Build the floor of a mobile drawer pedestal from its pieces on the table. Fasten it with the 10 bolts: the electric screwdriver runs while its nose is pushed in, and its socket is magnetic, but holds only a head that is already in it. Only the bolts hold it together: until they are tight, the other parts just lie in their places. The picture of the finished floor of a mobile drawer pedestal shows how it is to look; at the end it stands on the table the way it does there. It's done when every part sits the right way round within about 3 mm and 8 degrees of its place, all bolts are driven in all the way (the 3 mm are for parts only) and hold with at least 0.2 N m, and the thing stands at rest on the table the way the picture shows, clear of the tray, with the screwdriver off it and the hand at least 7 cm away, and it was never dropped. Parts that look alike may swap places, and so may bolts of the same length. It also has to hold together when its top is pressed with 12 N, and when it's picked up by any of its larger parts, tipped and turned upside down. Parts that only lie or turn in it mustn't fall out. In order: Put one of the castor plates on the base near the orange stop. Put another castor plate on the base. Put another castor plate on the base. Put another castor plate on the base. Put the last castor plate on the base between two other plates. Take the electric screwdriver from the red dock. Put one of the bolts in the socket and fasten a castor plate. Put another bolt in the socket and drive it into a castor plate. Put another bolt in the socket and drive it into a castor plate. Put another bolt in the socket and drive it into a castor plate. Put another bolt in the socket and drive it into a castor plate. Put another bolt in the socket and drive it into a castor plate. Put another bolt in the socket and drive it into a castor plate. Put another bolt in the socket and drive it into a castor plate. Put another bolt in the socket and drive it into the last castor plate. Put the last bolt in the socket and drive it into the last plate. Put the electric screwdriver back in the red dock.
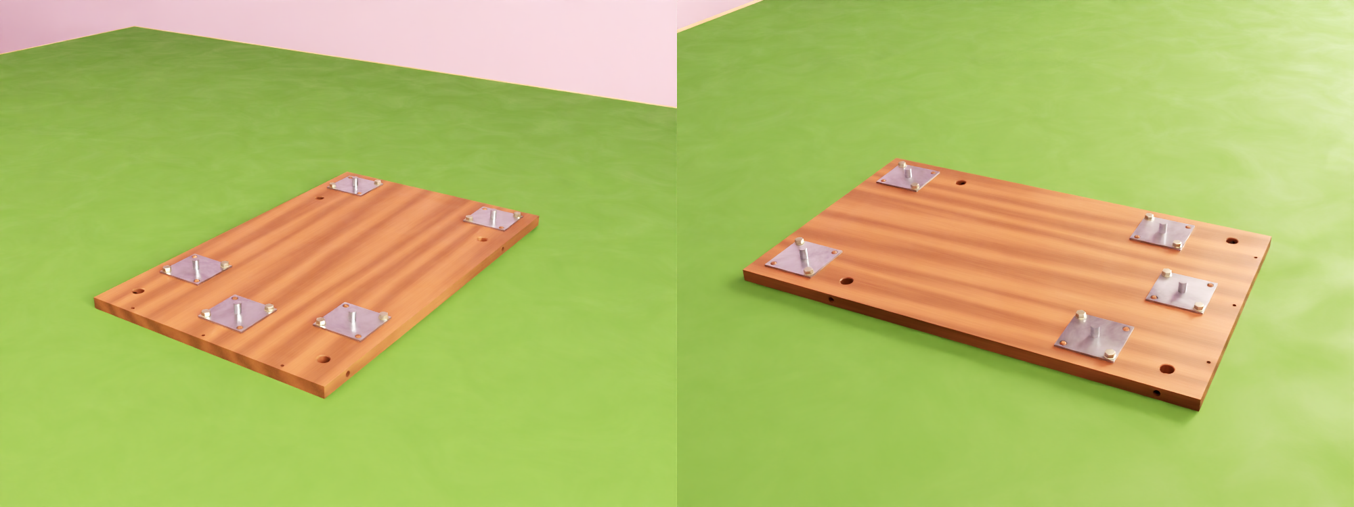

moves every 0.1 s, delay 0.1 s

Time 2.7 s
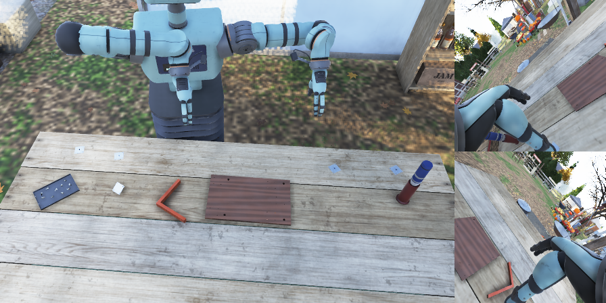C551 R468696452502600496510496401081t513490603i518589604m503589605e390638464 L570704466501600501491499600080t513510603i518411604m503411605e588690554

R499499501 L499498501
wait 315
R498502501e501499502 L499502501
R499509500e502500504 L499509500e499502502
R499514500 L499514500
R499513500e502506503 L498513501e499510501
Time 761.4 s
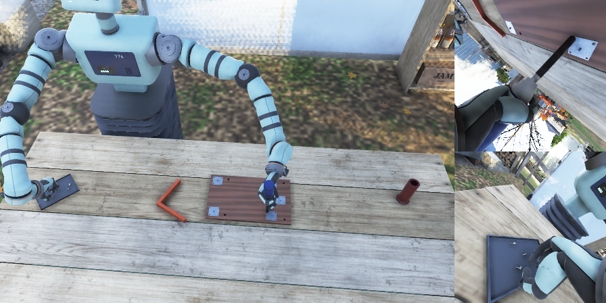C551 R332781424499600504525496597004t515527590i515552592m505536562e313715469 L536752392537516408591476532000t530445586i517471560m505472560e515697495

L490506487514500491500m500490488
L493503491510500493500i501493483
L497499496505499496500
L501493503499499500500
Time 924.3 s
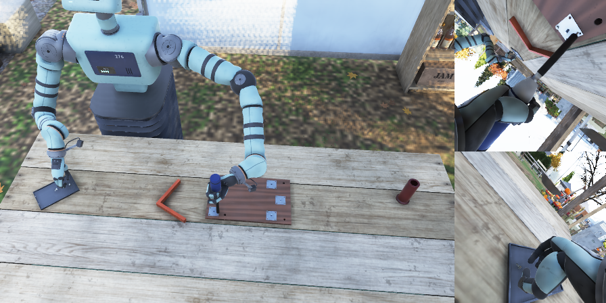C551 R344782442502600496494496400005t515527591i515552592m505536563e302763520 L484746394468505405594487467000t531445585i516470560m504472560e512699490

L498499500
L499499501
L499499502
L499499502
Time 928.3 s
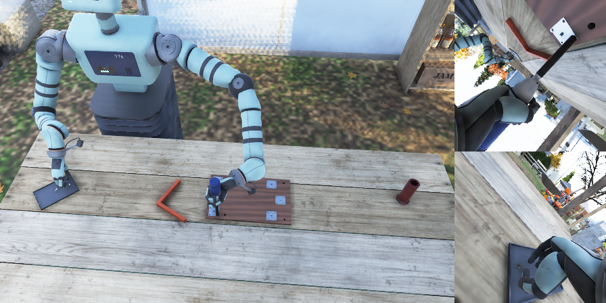C551 R345782443502600496494496400005t515527591i515552592m505536563e302763520 L483749394468506405594487467000t530445585i516470560m505472560e511702488

hold
L499501501
Li502493483
hold
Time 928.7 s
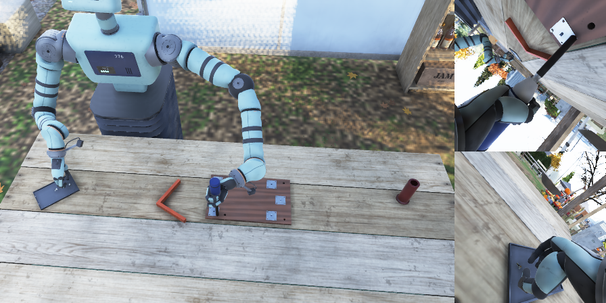C551 R345782443502600496494496400005t515527591i515552592m505536563e302763520 L483750394468506405594487467000t530445585i516470560m505472560e511702488

hold
hold
hold
hold
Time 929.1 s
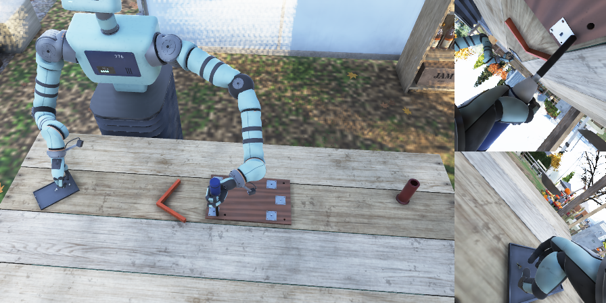C551 R345782443502600496494496400005t515527591i515552592m505536563e302763520 L484750393468506405594487468000t531445585i517471560m505472559e511702488

hold
Lm499491488
hold
hold
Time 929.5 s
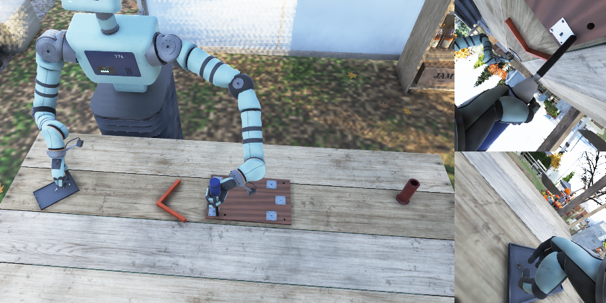C551 R345782443502600496494496400005t515527591i515552592m505536563e302763520 L483750394468506405594487467000t531445585i517470560m505472560e510702488

Li501493483
hold
L495501500501500497500
L489501499502500492500
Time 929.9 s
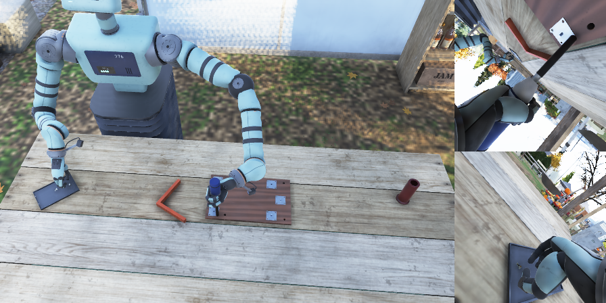C551 R345782443502600496494496400005t515527591i515552592m505536563e302763520 L483750394468506405594487467000t531445585i517470560m504472560e510702488

L484502497504500488500m501490488
L482504495506500485500
L481505495506500483500
L481505497506500483500
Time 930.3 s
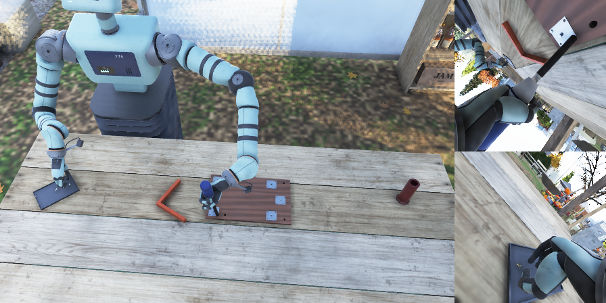C551 R345782443502600496494496400005t515527591i515552592m505536563e302763520 L478752392470517406590473466000t531445585i516470560m505472560e510697487

L485503498505500487500
L492501499503500492500e493491491
L500495501501500499500
L506489504499500505500
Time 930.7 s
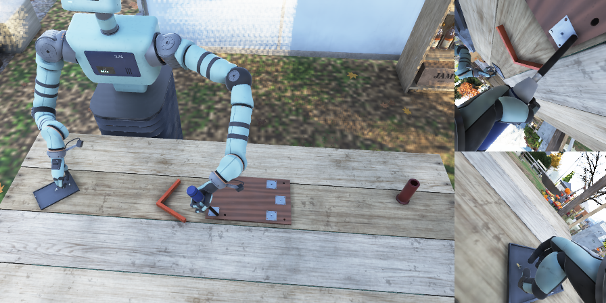C551 R344782442502600496494496400005t515527591i515552592m505536563e302763520 L472755390474529408583458464000t531445585i516470560m505472560e508691483

L513486509496500511500
L518484513494500517500
L520485514494500518500m499491488
L519487512494500517500
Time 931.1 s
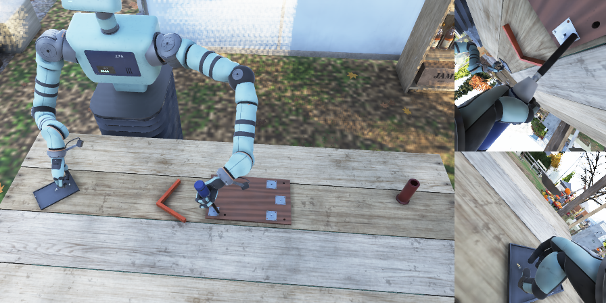C551 R345782443502600496494496400005t515527591i515552592m505536563e302763520 L477750393471519406589470466000t531445585i517470560m505472560e511693488

L515491509495500513500
L509494506496500509500
L504496503
hold
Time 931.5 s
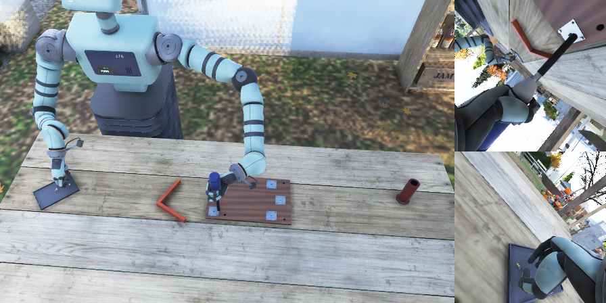C551 R345782443502600496494496400005t515527591i515552592m505536563e302763520 L484746397468506405594487468000t531445585i517470560m504472560e513698491

L499497502500500500500
hold
hold
hold
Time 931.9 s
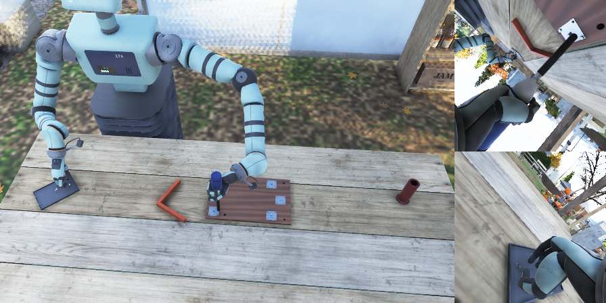C551 R345782443502600496494496400005t515527591i515552592m505536563e302763520 L485745397468505405594487468000t531445585i517470560m505472560e513698492

Lm500491488
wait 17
Lm501491487
hold
hold
Li500493484
hold
Lm500491488
hold
Lm499491488
hold
Lt497491494i501493484
hold
hold
hold
hold
hold
hold
hold
Li502493483
hold
hold
hold
hold
hold
Lt498491494
Lm501491488
hold
hold
hold
hold
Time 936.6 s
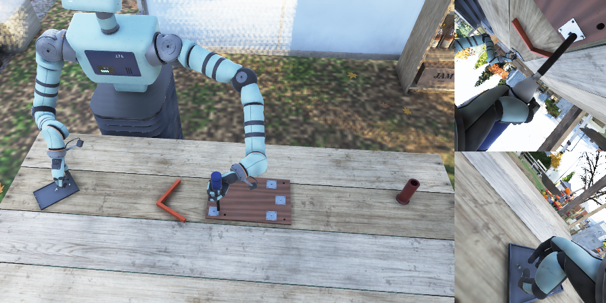C551 R345782443502600496494496400005t515527591i515552592m505536563e302763520 L485745397468505405594487468000t531445585i517470560m505472560e513698492

Lt498492495
Lm499491487
hold
Li501493484
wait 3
L497493502
L493486504
L487476506501501500500m500491488
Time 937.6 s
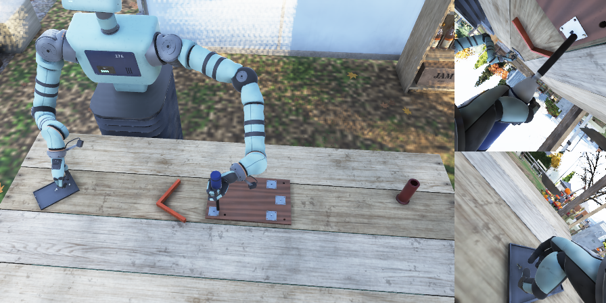C551 R345782443502600496494496400005t515527591i515552592m505536563e302763520 L484744397468505405594487468000t531445585i517470560m504472560e513697492

L482468508501503500500
L475467510501506500500
L469471513501509500500e500483502
Re500502497 L465479515500510500500
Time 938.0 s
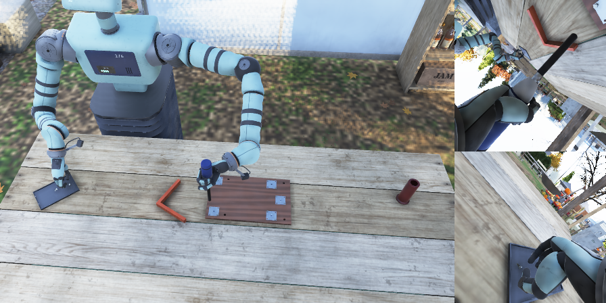C551 R345782443502600496494496400005t515527591i515552592m505536563e302763520 L475732401463506407592488462000t531445585i517470560m505472560e516690496

L462485517500511500500
L459491518501511500500
L459491518500511500500e496495494
Re501499499 L458492519500511500500
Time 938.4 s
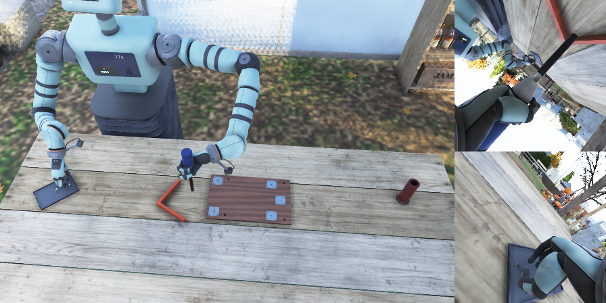C551 R345782442502600496494496400005t515527591i515552592m505536563e302763519 L458727408449506414585488449000t531445585i517470560m505472560e516686497

Ri500501500 L456492521501511500500e495498491
R500501501e502505497 L455494520501511499500
R501499500 L457490518500511499500i500493483
R503503501 L458493518501511500500e492500486
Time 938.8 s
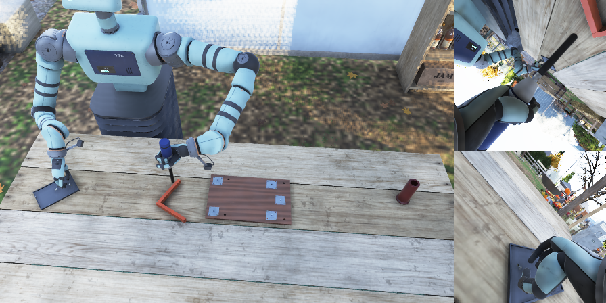C551 R345782443502600496494496400005t515527591i515552592m505536563e302762520 L438725417436506423576488436000t531445585i517470560m505472560e514685495

R505502501 L457490519500511500500
R503505502 L457492521500511500500
R501506502 L458493522501511500500
R500504502 L459493519501509499500
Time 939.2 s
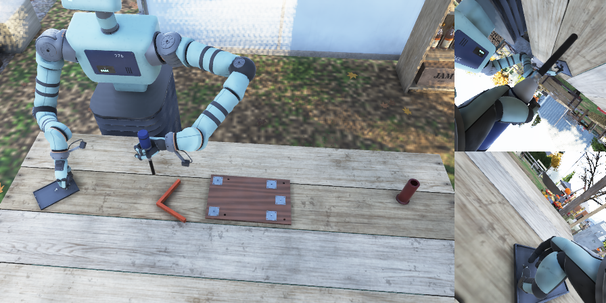C551 R347784443502600496494496400005t515527591i515552592m505536563e303763520 L420722426425505434565488425000t531445586i516470560m505472560e511685489

R500503501 L461493515500508499500i501493483e486499481
R499502501 L468494513500506499500
R499501501 L479495509
L489496506500501500500
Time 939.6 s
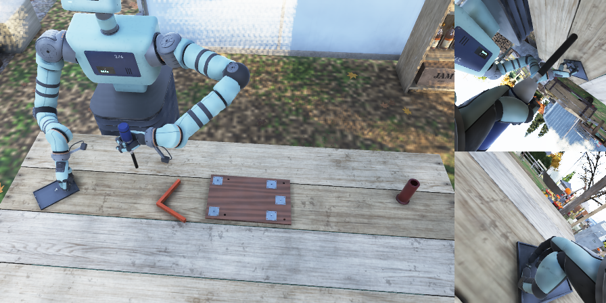C551 R347786443502600496494496400005t515527591i515552592m505536563e303764521 L404720432418506442557488418000t531445586i516470560m505472560e506685482

hold
Ri499500500
L500498501
Rt500499500
Rt500503500i500496500 Li502493483
Rt500504500i500495500
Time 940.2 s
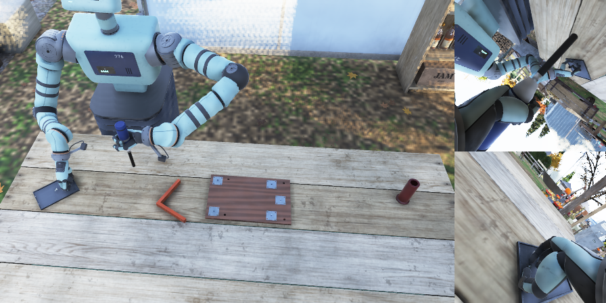C551 R347786443502600496494496400005t514527590i515552591m505536563e303764521 L402719433418505443556488418000t531445586i516470560m505472560e505686481

hold
Rt500503500i500495500
Rt500503500i500495500
hold
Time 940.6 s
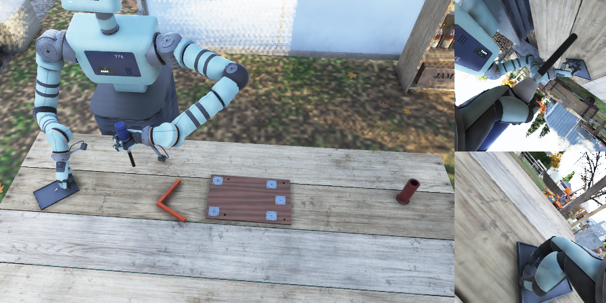C551 R347786443502600496494496400000t514531590i515547591m505536563e303764521 L402719433418505443556488418000t531445585i517470560m505472560e505686481

Rt500500499i500500499
Ri500500499m500500499
R499499500t500499500i500501500
R499498500m500500501
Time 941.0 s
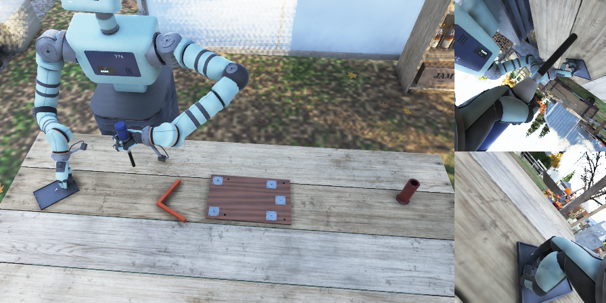C551 R347786443502600496494496400000t514532590i516545591m505536562e303764521 L402719433418505443556488418000t531445585i517470560m505472560e505686481

Rm500500501 Li501493484
Rt500501501i500501501
Ri499502500
R499498501t500501500
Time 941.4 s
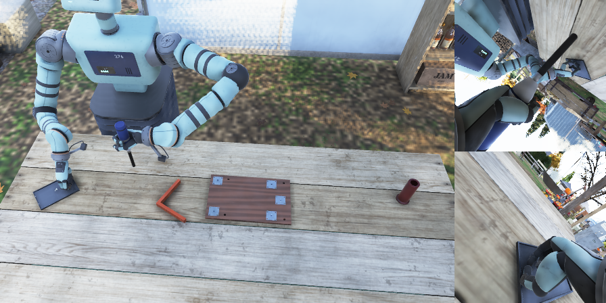C551 R347786443502600496494496400000t514532591i516546591m505536563e303764521 L402719433418505443556488418000t531445585i517470560m505472560e505686481

Ri500501500
Rt500504499i500496500
Rt500505500
Rt500502500i500497500
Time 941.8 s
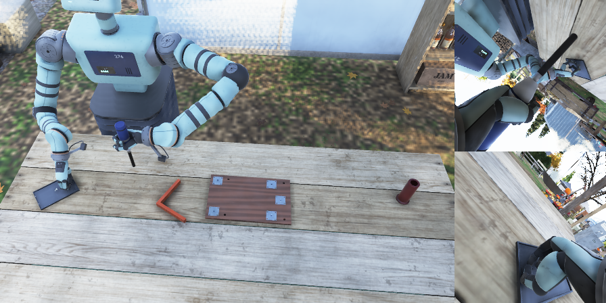C551 R346786443502600496494496400000t514534590i516545592m505536563e303764521 L402719433418505443556488418000t531445585i517470560m505472560e505686481

Rt500501499i500499499m500500499
Rm500500498
hold
Rm500500498
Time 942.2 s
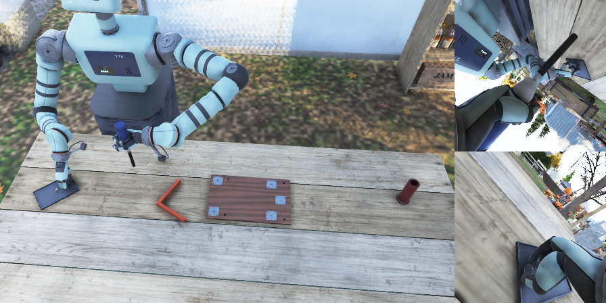C551 R346786443502600496494496400000t514534590i516545592m505536561e303764521 L402719433418505443556488418000t531445585i517470560m505472560e505686481

Rm500500498
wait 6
Rm500500499
hold
hold
Lt497492495
hold
hold
hold
hold
Li500493483
hold
hold
Li501493483
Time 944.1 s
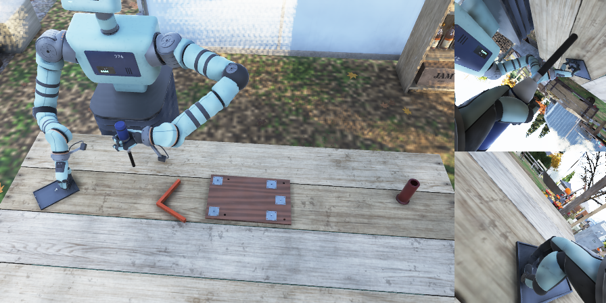C551 R346786443502600496494496400000t514534590i516545592m505536559e303764521 L402719433418505443556488418000t530445586i516470560m505472560e505686481

Rt501501499
hold
hold
hold
R500498501500501501500t500502499
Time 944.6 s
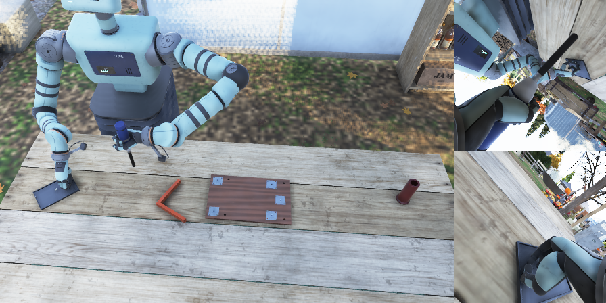C551 R346786443502600496494496400000t515534590i516545591m505536558e303764521 L402719433418505443556488418000t530445586i516470560m505472560e505686481

R500497501i500498499m500501499
R500496501500500503500m500501498
R500494502500499505500 Li502493483
R501492501500500508500
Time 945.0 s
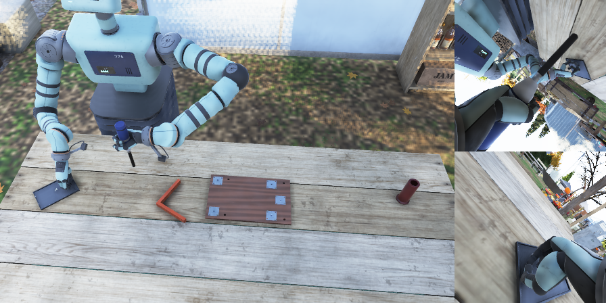C551 R346786443499600496494496400000t515534590i516545591m505537558e304764520 L402719433418505443556488418000t530445586i516470560m505472560e505686481

R502491501501500511500
R502491501501500513500 Lt498492495
R503490501500500515500
R504488501500499516500
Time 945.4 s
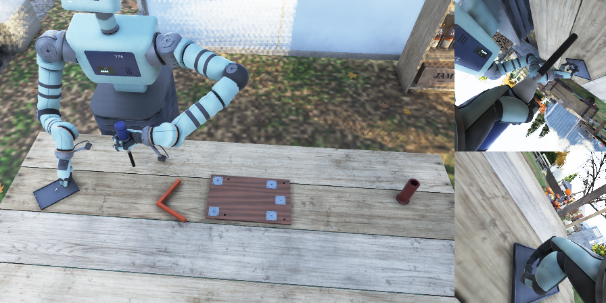C551 R346782443481598497495496400000t515534590i516545591m505537557e310764515 L402719433418505443556488418000t530445586i517470560m505472560e505686481

R506487501500497515500e513498485
R508487501500494513500
R509488500500492510500
R510489500500489507500
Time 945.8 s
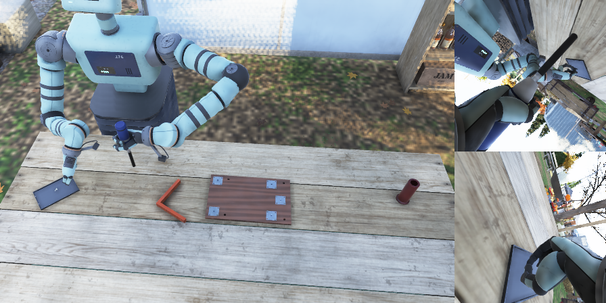C551 R348778443462592495501495400000t515534590i516545591m505537557e314764511 L403720433418505443556488418000t531445586i517470560m505472560e505686481

R511489501500486505500
R513489501500484502500
R514491502500483500500
R516492502500482500500e486489488
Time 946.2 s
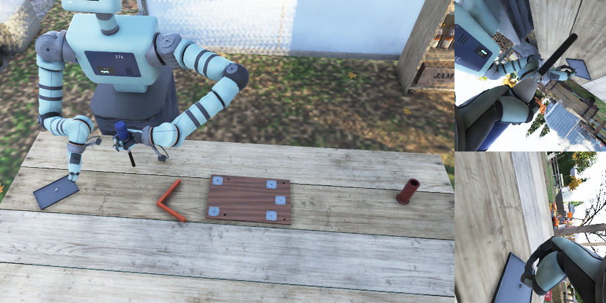C551 R353774442456589487521496402000t515534590i516545591m505537557e313762507 L403719433418505443556488418000t531445586i517470560m505472560e505686481

R516493501500482500500
R516494500500482499500 Lt498492495i501493483
R516496501501481499500
R516496501501481499500
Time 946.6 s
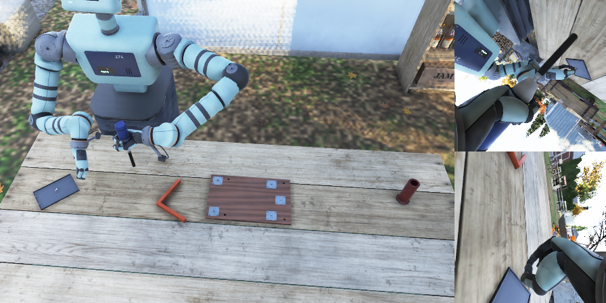C551 R360771442461589475547496412000t515534590i516545591m505537557e307757503 L403719433418505443556488418000t531445586i517470560m505472560e505686481

R516495501500482499500t500502499
R515496500499482500500
R516496501499482500500
R516496501498482500500
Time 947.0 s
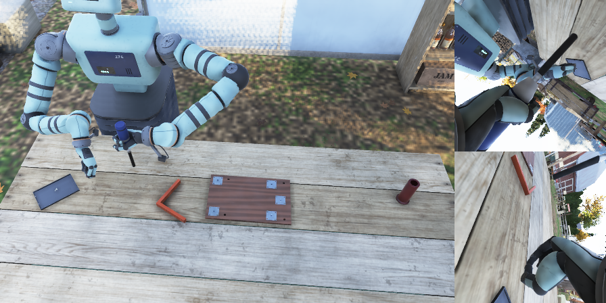C551 R366770441469589465570496429000t515534590i516545591m505537557e303752498 L402719433418505443556488418000t531445586i516470560m505472560e505686481

R516497501497482501500
R514497502496483502500
R514497502494484503500
R514497502492484503500
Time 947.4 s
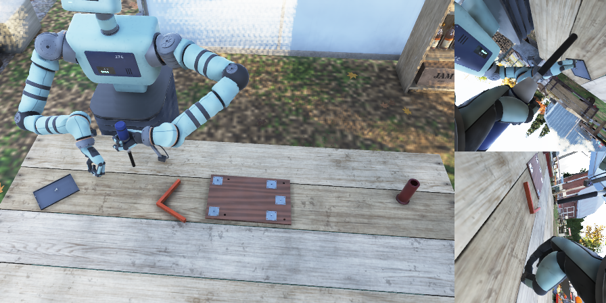C551 R373769440478586454587496451000t515534590i516545591m505537557e300748495 L402719433418505443556488418000t531445586i516470560m505472560e505686481

R513497501491485503500
R513496502490486503500
R513495502488487503500
R512496502487488503500
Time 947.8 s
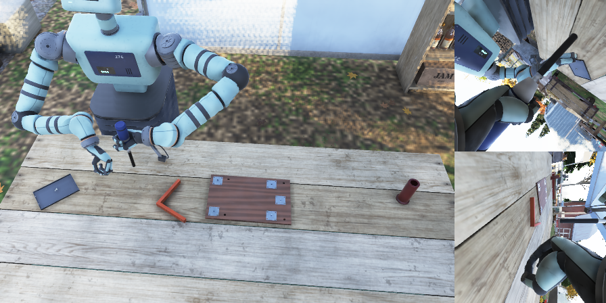C551 R380768439486577438596496473000t515534590i516545591m505537557e299746493 L402719433418505443556488418000t531445586i516470560m505472560e505686481

R513497503487488502500
R515497502486490502500
R516498501484492502500
R517498501484494501500e508506502
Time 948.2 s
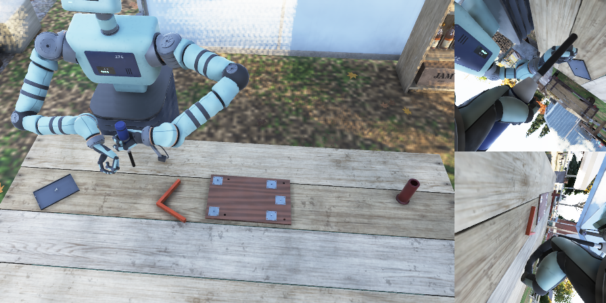C551 R386766438495562422599497490000t515535590i516545591m505537557e300746493 L402719433418505443556488418000t531445586i516470560m505472560e505686481

R517498502484496501500
R518498502484497501500
R520498502484499501500
R521497502485500501500
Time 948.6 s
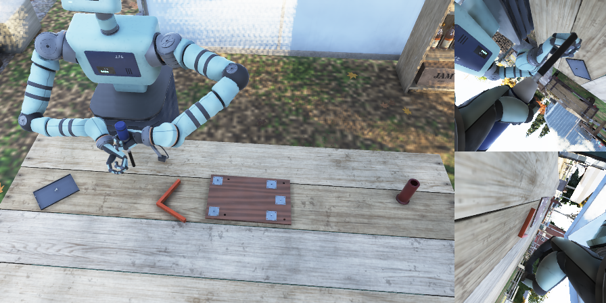C551 R394766437499541409600498498000t515535590i516544591m505537557e305750495 L403719433418505443556488418000t531445586i516470560m505472560e505686481

R521494502488499500500
R519493501491499500500
R516493501493500500500
R512493501495500500500
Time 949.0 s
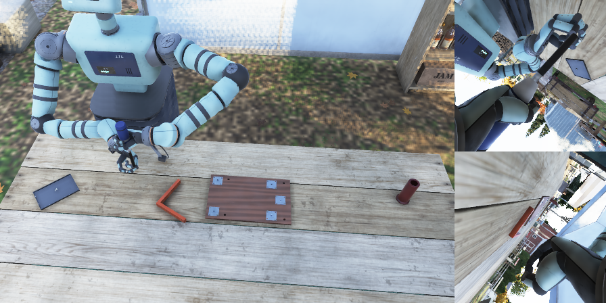C551 R404763437500524403600499499000t515535590i516544591m505537557e314754496 L403719433418505443556488418000t531445586i516470560m505472560e505686481

R509492500
R506492500
R502494501
R499496501
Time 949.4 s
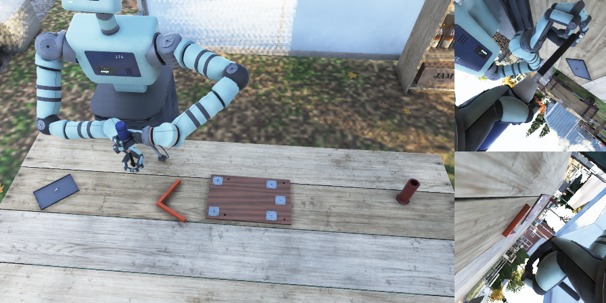C551 R408761436499520402600499499000t515535590i516544591m505537557e318755495 L403719433418505443556488418000t531445586i516470560m505472560e505686481

R499497501 Lm500490488
hold
hold
R499498501
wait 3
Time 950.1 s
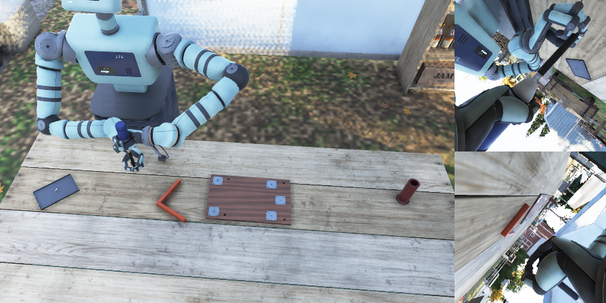C551 R409760436500520402600499499000t515535590i516544591m505537557e319755495 L403719433418505443556488418000t531445586i516470560m505472560e505686481

Rt500501500
Rm500500501
hold
hold
hold
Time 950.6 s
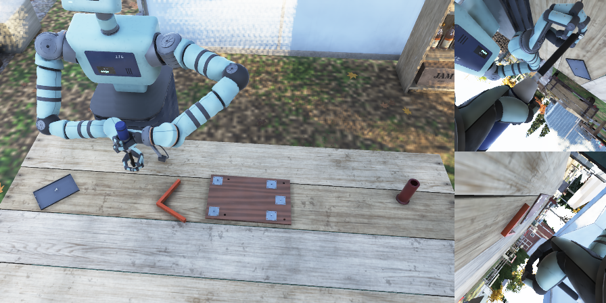C551 R409760436500520402600499499000t515535590i516544591m505537557e319755495 L403719433418505443556488418000t531445586i516470560m505472560e505686481

Rm500500501
Li501493484
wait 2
Lm500491488
hold
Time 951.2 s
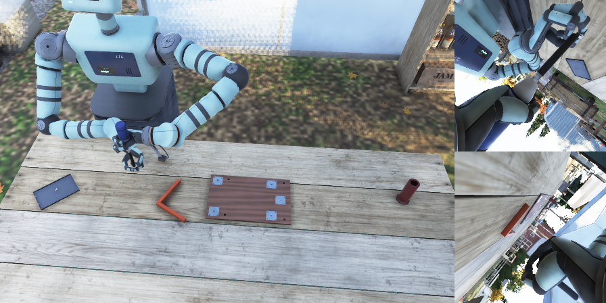C551 R409760436500520402600499499000t515535590i516544591m505537558e319755495 L403719433418505443556488418000t531445586i516470560m505472560e505686481

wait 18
Lm500491487
hold
hold
hold
hold
hold
Li501493483
hold
hold
Ri500500501
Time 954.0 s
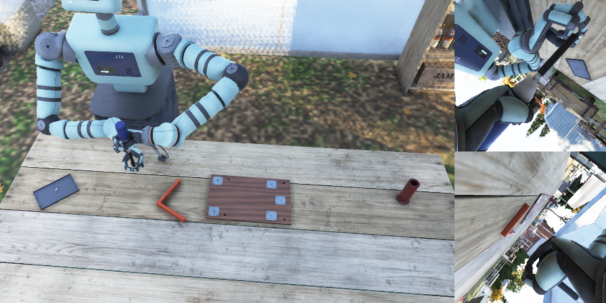C551 R409760436500520402600499499000t515535590i516544591m505537558e319755495 L403719433418505443556488418000t531445586i516470560m505472560e505686481

hold
hold
Ri500499499
Ri500498499
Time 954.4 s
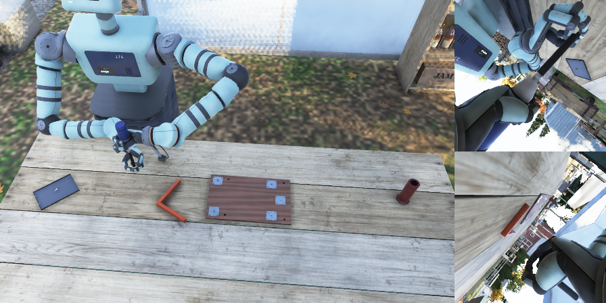C551 R409760436500520402600499499000t515535590i516545592m505537558e319755495 L403719433418505443556488418000t531445586i516470560m505472560e505686481

hold
hold
Rt500501499
Ri500499499
